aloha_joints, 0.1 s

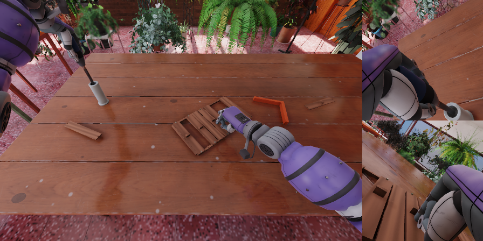R joints 42 47 -32 109 32 -21 14, 553 -152 27, 47 27 -84, 73 42 54, 0, tips 21 44 80, 17 47 124, 6 44 75, -10 40 66. L joints 104 34 -30 55 35 -85 14, 700 383 226, -5 0 -100, -97 -26 4, 26, tips 17 -27 124, 22 -69 125, 4 -68 124, -12 -65 121. Torso joints 363. Base. Head 0 50. Camera 183 0 478, 64 0 -77, 0 -100 0
[1.811, 0.591, -0.519, 0.958, 0.609, -1.481, 0.237, 0.28, 0.017, -0.027, 0.124, 0.022, -0.069, 0.125, 0.004, -0.068, 0.124, -0.012, -0.065, 0.121, 0.735, 0.820, -0.553, 1.900, 0.554, -0.375, 0.252, 0.00, 0.021, 0.044, 0.080, 0.017, 0.047, 0.124, 0.006, 0.044, 0.075, -0.010, 0.040, 0.066, 0.363, 0.000, 0.000, 0.000, 0.003, 0.873]

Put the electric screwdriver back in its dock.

[1.773, 0.595, -0.513, 0.971, 0.607, -1.456, 0.245, 0.12, 0.020, -0.056, 0.113, 0.020, -0.052, 0.120, 0.004, -0.060, 0.121, -0.012, -0.065, 0.121, 0.734, 0.819, -0.552, 1.900, 0.554, -0.375, 0.252, 0.00, 0.021, 0.045, 0.081, 0.017, 0.048, 0.125, 0.006, 0.044, 0.075, -0.010, 0.040, 0.066, 0.363, 0.000, 0.000, 0.000, 0.002, 0.873]
